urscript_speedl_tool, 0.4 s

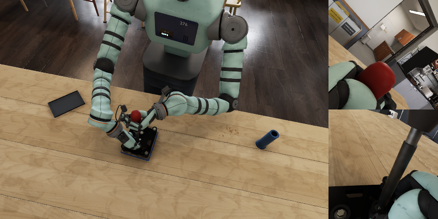R -58 751 313, 36 90 24, 56 0 -83, 4, tips 13 28 104, 13 52 105, 6 38 53. L -99 544 316, -99 -11 11, 13 -11 99, 0, tips 13 -48 96, 16 -30 99, 4 -31 98. Base. Camera 1554, 6 84 54, 100 -7 0

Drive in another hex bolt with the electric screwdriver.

speedl(in_tool([0.000, 0.000, 0.000, 0.00, 0.00, 0.00]), a=5) # right
rq_move(255) # right
set_thumb([0.000, 0.000, 0.000]) # right
set_index([0.000, 0.000, 0.000]) # right
set_middle([0.000, 0.000, 0.000]) # right
speedl(in_tool([-0.008, -0.001, 0.000, 0.00, 0.00, 0.00]), a=5) # left
rq_move(255) # left
set_thumb([0.000, 0.000, 0.000]) # left
set_index([0.000, 0.000, 0.000]) # left
set_middle([0.000, 0.000, 0.000]) # left
set_base([0.000, 0.000, 0.000])
